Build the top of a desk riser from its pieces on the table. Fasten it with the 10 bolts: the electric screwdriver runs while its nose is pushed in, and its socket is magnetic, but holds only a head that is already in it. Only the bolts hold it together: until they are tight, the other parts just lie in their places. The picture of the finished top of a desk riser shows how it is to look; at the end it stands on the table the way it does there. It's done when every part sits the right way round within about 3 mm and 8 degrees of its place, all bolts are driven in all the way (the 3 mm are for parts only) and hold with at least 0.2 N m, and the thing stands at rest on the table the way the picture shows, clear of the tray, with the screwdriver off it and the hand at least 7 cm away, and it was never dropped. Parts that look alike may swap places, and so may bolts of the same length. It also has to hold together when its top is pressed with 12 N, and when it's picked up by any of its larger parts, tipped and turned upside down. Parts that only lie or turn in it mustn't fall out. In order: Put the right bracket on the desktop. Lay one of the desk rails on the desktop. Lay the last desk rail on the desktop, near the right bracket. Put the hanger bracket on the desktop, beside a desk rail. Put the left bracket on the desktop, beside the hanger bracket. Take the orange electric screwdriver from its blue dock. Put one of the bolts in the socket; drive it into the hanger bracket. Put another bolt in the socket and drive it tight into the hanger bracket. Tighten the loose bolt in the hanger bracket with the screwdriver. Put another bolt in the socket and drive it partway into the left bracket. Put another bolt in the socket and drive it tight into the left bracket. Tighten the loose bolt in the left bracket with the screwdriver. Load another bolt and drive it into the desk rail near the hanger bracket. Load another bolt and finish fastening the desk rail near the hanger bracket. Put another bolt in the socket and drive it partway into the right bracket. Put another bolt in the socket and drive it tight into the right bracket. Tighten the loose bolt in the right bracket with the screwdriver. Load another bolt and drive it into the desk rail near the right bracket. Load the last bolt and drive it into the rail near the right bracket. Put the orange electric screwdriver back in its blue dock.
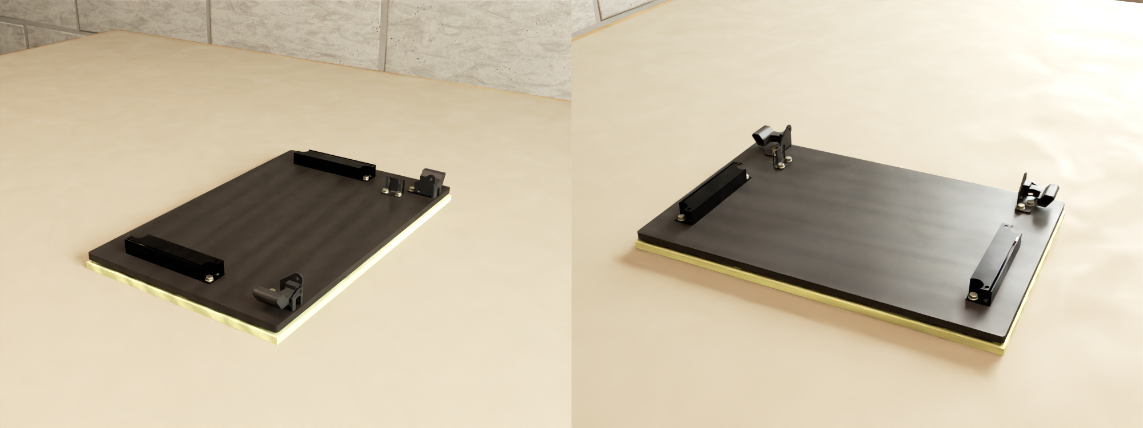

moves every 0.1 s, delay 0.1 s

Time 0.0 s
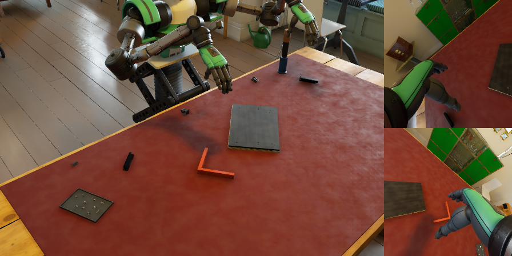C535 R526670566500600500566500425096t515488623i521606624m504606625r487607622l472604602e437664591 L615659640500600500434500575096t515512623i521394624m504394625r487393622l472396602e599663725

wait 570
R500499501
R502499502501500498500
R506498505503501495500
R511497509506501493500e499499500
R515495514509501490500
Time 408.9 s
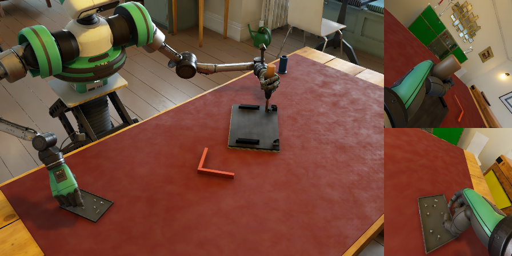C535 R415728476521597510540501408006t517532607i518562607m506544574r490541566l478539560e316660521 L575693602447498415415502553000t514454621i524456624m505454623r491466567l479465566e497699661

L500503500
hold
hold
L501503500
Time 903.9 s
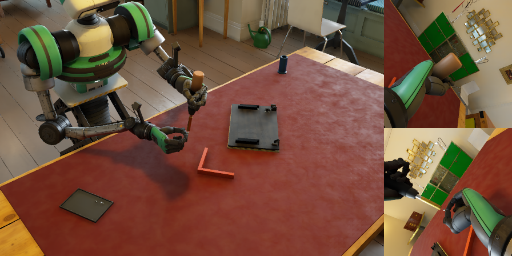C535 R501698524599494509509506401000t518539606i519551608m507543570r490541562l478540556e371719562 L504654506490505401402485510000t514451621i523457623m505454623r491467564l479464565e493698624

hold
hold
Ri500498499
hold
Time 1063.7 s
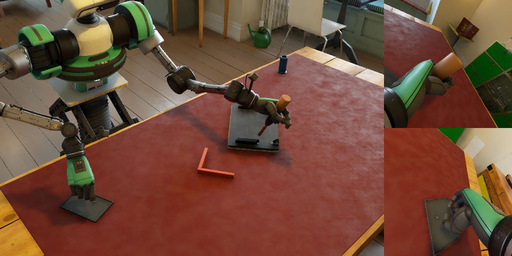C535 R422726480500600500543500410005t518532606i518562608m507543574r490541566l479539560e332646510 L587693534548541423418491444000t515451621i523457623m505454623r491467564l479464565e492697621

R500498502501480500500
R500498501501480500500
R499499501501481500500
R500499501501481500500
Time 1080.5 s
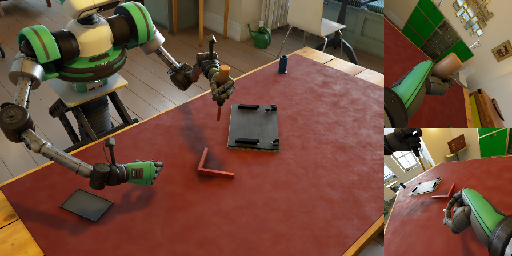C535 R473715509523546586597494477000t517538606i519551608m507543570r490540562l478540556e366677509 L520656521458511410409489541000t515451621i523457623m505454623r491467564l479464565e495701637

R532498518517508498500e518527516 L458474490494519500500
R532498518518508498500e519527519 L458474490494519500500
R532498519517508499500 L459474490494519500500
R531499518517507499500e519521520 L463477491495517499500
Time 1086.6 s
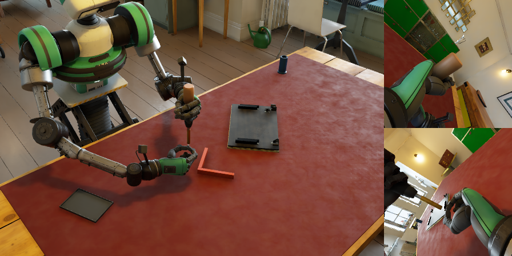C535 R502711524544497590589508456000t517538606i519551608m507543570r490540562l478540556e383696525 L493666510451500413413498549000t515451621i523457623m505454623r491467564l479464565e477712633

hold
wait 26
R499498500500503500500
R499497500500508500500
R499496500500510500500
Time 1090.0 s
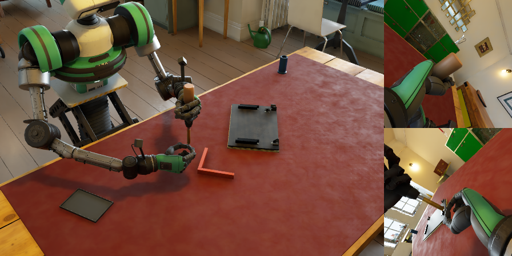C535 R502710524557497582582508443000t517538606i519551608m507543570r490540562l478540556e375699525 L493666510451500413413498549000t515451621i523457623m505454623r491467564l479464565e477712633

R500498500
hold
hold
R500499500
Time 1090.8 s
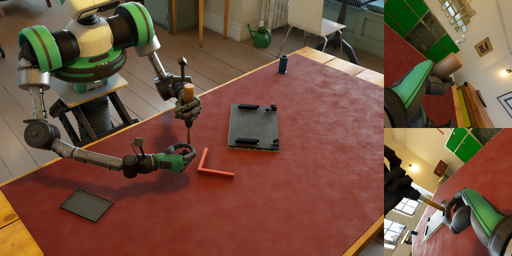C535 R502709524558497582581508443000t517538606i519551608m507543570r490540562l478540556e375699525 L493666510451500413413498549000t515451621i523457623m505454623r491467564l479464565e477712633

R500498501
R500498501
hold
R500498500
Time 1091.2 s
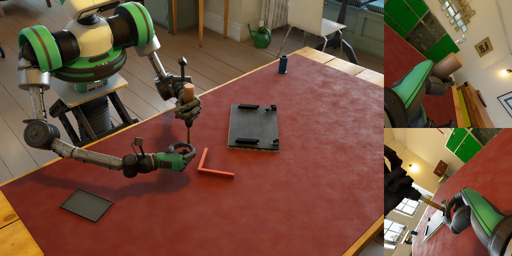C535 R502708524558497582581508443000t517538606i519551608m507543570r490540562l478540556e375699525 L493666510451500413413498549000t515451621i523457623m505454623r491467564l479464565e477712633

hold
hold
hold
R499500501
R499503501
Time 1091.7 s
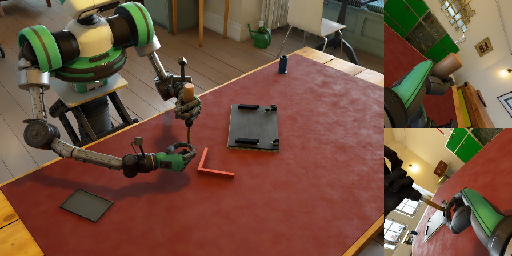C535 R502708524558497582581508443000t517538606i519551608m507543570r490540562l478540556e375699525 L493666510451500413413499549000t515451621i523457623m505454623r491467564l479464565e477712633

R500506500
R500506501
R500503501
R499502500
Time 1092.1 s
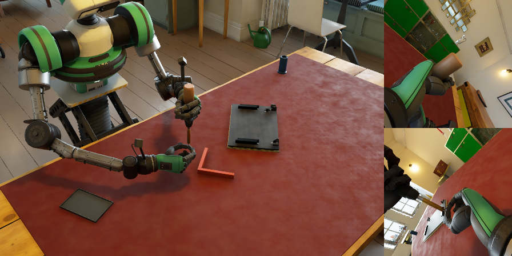C535 R502710524558497582582508443000t517539606i519550608m507543570r490540562l478540556e376699525 L493666510451500413413498549000t515451621i523457623m505454623r491467563l479464565e477712633

hold
hold
hold
hold
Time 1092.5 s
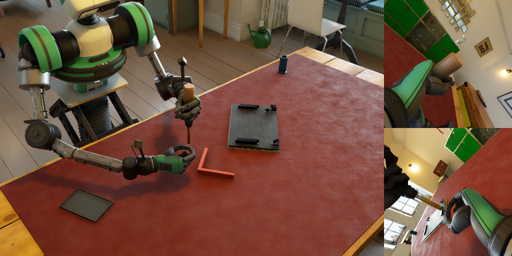C535 R502711524558497582581508443000t517539606i519550608m507543570r490540562l478540556e376700526 L493666510451500413413498549000t515451621i523457623m505454623r491467563l479464565e477712633

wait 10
R500499501
hold
hold
hold
hold
hold
hold
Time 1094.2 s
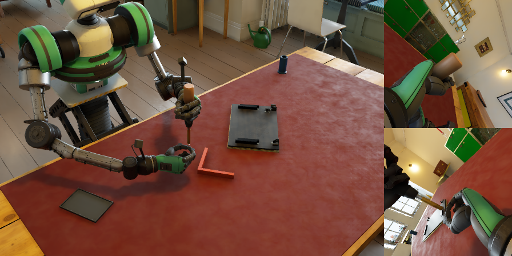C535 R502711524558497582581508443000t517539606i519550608m507543570r490540562l478540556e376700526 L493666510451500413413498549000t515451621i523457623m505454623r491467563l479464565e477712633

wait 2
R496500495t501500500i500501499m500500501
R491501488t500497501i499505500m500500502r500500502l501500502
R484499482496500502500t500494501i499510500m500499503l501499502
R480494481491499505500i499509501m499500502r500500502l500499502
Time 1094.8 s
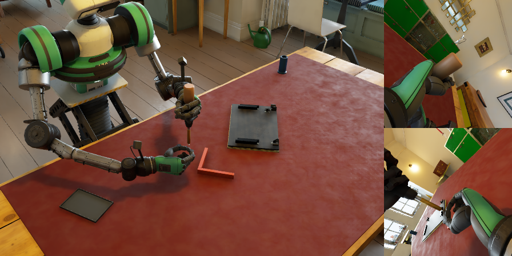C535 R500711521558497581581508442000t518538606i519553607m507543571r490540563l479539557e373699524 L493666510451500413413498549000t515451621i523457623m505454623r491467563l479464565e477712633

R479487484486498507500i499506500m499500502r500500502l500500502 L503499504
R480484489484498509500m500501502 L510500510501501499500
R482483493483498509500 L519501519501503499500
R483483494483497509500 L528502527500505500500
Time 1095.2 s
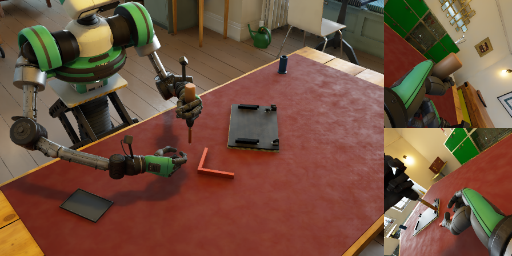C535 R492708515556516581582505443004t518533607i518561608m506543573r490540565l479539559e366691517 L495667511450500413413499550000t515451621i523457623m505454623r491467563l479464565e479712635

R484484494483497510500 L533503533500506500500e538479544
R483483493483497510500 L536503536500506499500
R483484494483497509500 L537502537501507499500
R483485495483497509500e488466489 L537503537501507500500e521476537
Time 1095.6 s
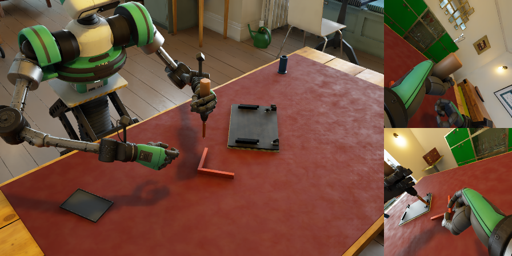C535 R485702512549543576583503445004t518533607i518561608m507544574r490540566l479539560e359677509 L507668524444500417417499556000t515451621i523457623m505454623r491467563l479464565e492705652

R484486495482497509500 L537505536500507500500
R484486494482498510500 L535509535500509499500
R483489494483498510500 L533513535500511499500
R484489494483497509500 L530518535500512499500
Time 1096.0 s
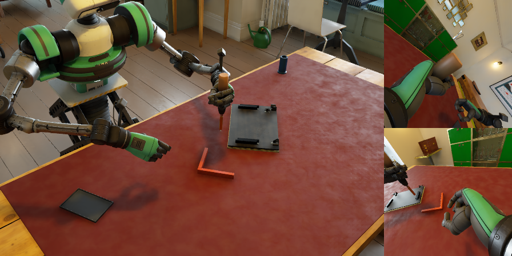C535 R477697509538569561585500447004t518533607i518561608m507544574r490540566l479539560e353662505 L523672541434500425425499566000t515451621i523457623m505454623r491467563l479464565e496699663

R484491495483497509500 L526524532500512499500
R484491496483497510500 L520527527500512499500
R484493495483498510500 L512528517500509499500
R484494495483497509500 L505526508
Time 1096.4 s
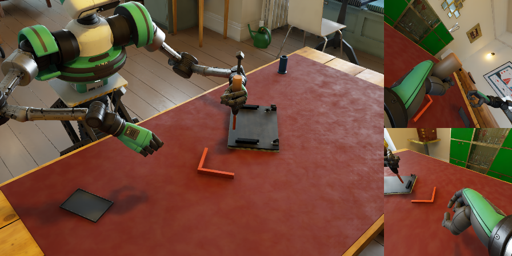C535 R471694507527585546587499450004t518533607i518561608m507544574r490540566l479539560e351657504 L532680553424500435435499576000t515451621i523457623m505454623r491467563l479464565e496700662

R483495495483497509500 L501521502
R482495495483498510500 L499515501
R483496496483498510500 L499508500
R484496497483497510500 L499503500
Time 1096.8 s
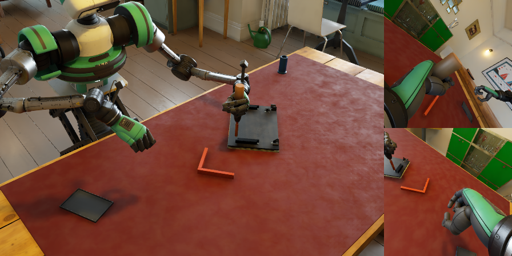C535 R463693503514596524588498453004t518533607i518561608m507544574r490540566l479539560e349652504 L534689555422500437437500578000t515451621i523457623m505454623r491467563l479464565e494702660

R486496496485497508500e498490500
R488497497487498507500
R491499498492499505500
hold
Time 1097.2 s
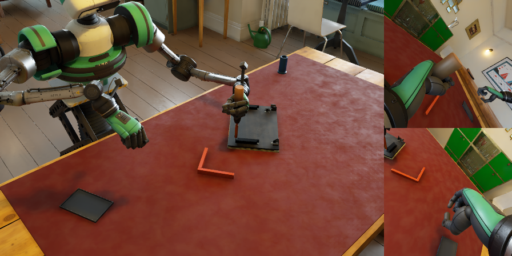C535 R457692501502600502590499456004t518533607i518561608m507544574r490540566l479539560e349649504 L534690555422500437437499578000t515451621i523457623m505454623r491467563l479464565e494702660

hold
R500500501500500500500
hold
hold
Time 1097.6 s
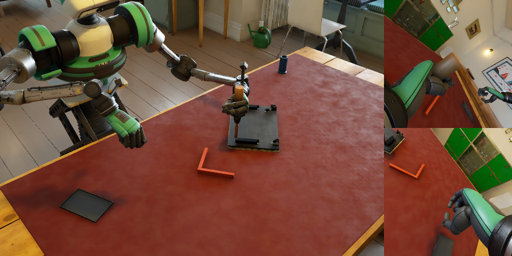C535 R456692501500600500590500457004t518533607i518561608m507544574r490540566l479539560e349648504 L534690555422500437437499578000t515451621i523457623m505454623r491467563l479464565e494702660

R500499500
hold
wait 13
L500501500
L500503500
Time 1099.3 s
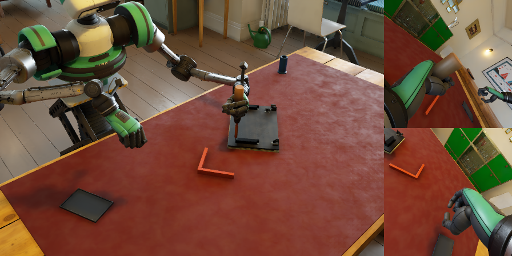C535 R456692501500600500590500457004t518533607i518561608m507544574r490540566l479539560e349648504 L534690555422500437437499578000t515451621i523457623m505454623r491467563l479464565e494702660

L500504499
L500502499
L501500499
L501499499
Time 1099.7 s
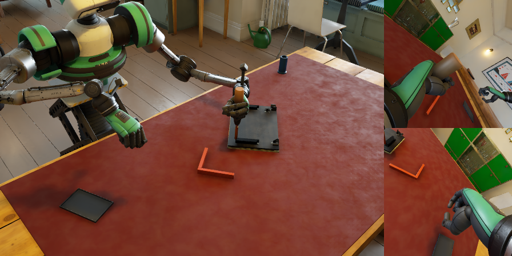C535 R456692501500600500590500457004t518533607i518561608m507544574r490540566l479539560e349648504 L534692555422500437437499578000t515451621i523457623m505454623r491467563l479464565e494703659

L501499499
hold
L500499500
L500499500
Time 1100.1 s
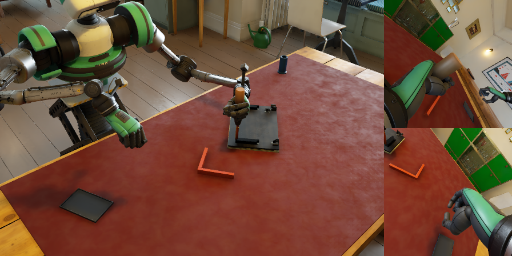C535 R456692501500600500590500457004t518533607i518561608m507544574r490540566l479539560e349648504 L535692554422500437437499578000t515451621i523457623m505454623r491467563l479464565e494703658

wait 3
L499499501
hold
L499500501
L499499500
L498499499
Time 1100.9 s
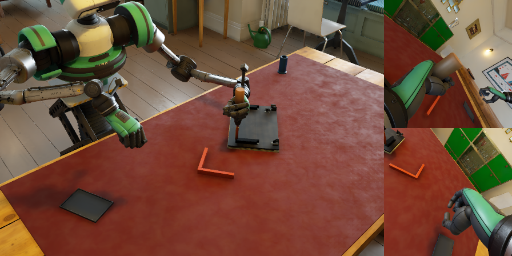C535 R456692501500600500590500457004t518533607i518561608m507544574r490540566l479539560e349648504 L534692554422501437437499578000t515451621i523457623m505454623r491467563l479464565e494703659

L499499499
hold
L500499499
hold
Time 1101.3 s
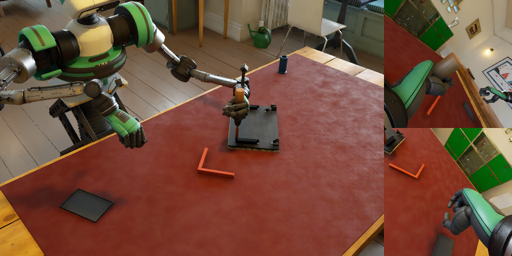C535 R456692501500600500590500457004t518533607i518561608m507544574r490540566l479539560e349648504 L534693554422501437437499578000t515451621i523457623m505454623r491467563l479464565e494703658

L500499501
hold
hold
hold
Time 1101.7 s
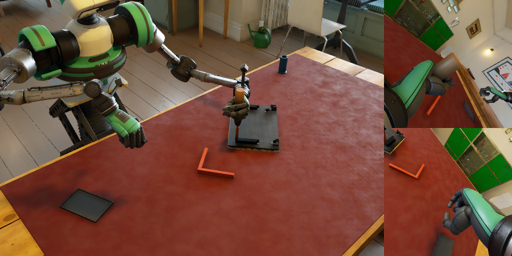C535 R456692501500600500590500457004t518533607i518561608m507544574r490540566l479539560e349648504 L534693554422501437437499578000t515451621i523457623m505454623r491467563l479464565e494703659

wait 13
L500500501
L500501501
L499501501
hold
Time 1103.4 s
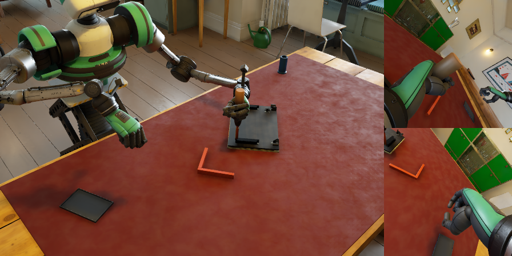C535 R456692501500600500590500457004t518533607i518561608m507544574r490540566l479539560e349648504 L534693554422500437437499578000t515451621i523457623m505454623r491467563l479464565e494703658

L498499500
L499500499
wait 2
L500499500
L501499500
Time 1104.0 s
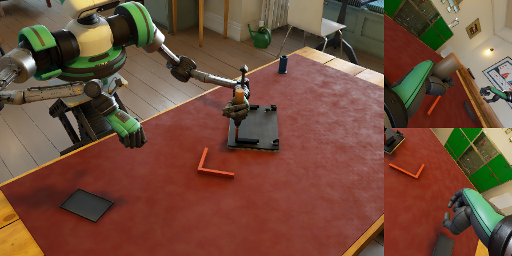C535 R456692501500600500590500457004t518533607i518561608m507544574r490540566l479539560e349648504 L534693554422501437437500578000t515451621i523457623m505454623r491467563l479464565e493703658

hold
L500499501
L500500502
L499500502
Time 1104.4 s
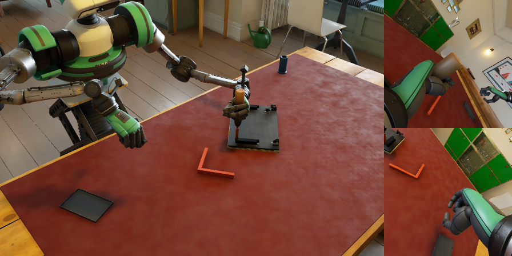C535 R456692501500600500590500457004t518533607i518561608m507544574r490540566l479539560e349648504 L534693554422501437437499578000t515451621i523457623m505454623r491467563l479464565e494703658

hold
L499500500
hold
L500501499
L500502499
L499503500
L499504500
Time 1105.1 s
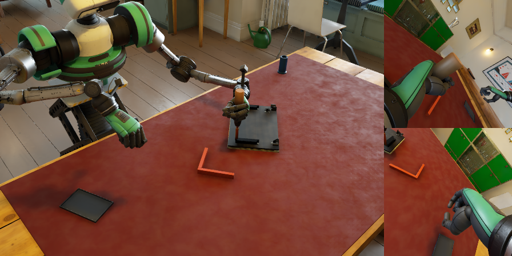C535 R456692501500600500590500457004t518533607i518561608m507544574r490540566l479539560e349648504 L534694554422501438438500578000t515451621i523457623m505454623r491467563l479464565e493703658

L500505500
hold
hold
R500500500 L500503500
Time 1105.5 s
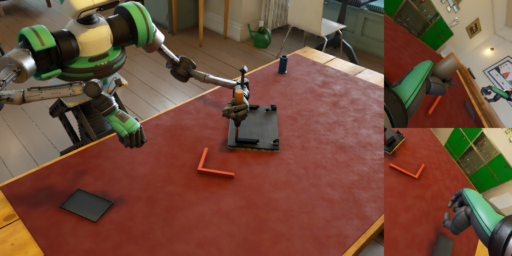C535 R456692501500600500590500457004t518533607i518561608m507544574r490540566l479539560e349648504 L534694554422502437437500578000t515451621i523457623m505454623r491467563l479464565e493703658

hold
hold
L500503500
hold
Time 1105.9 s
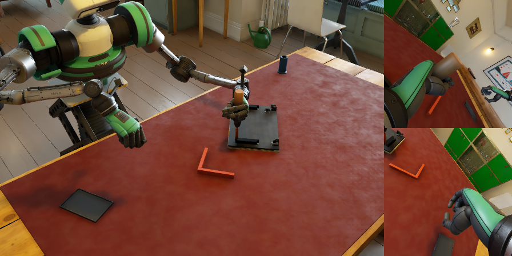C535 R456692501500600500590500457004t518533607i518561608m507544574r490540566l479539560e349648504 L534694554422502437437500578000t515451621i523457623m505454623r491467563l479464565e493703658

hold
hold
hold
L500503500
